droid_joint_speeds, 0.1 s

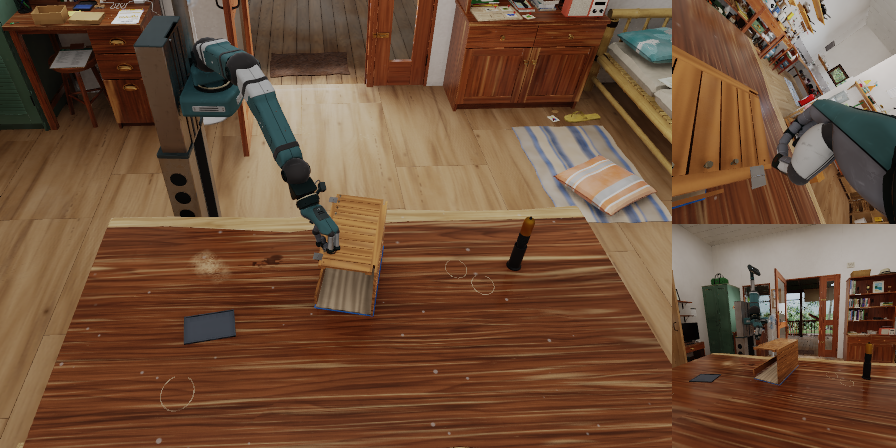R joints 59 68 53 9 -14, 481 -690 240, 0 -28 -96, 66 -73 21, 0, tips 18 40 106, 19 52 108, 7 44 72. Torso joints 756. Base. Camera 517 -1670 1282, -1 73 -69, 100 2 1

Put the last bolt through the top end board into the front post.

[-0.02, -0.05, 0.20, -0.32, -0.68, 1.00, 0.000, 0.000, 0.000, 0.000, 0.000, 0.000, 0.000, 0.000, 0.000, 0.000, 0.000, 0.000, 0.00]
